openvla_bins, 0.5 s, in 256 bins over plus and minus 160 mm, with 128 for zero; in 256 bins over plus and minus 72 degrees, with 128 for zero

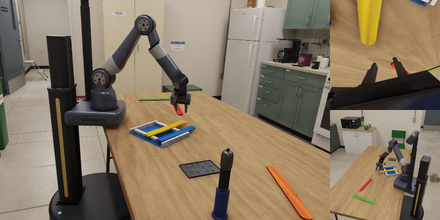R 97 -1 1480, 7 68 73, -97 -12 21, 46. Base. Camera 522, 4 -95 -30

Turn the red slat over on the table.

134 99 214 157 105 117 131 128 128 128
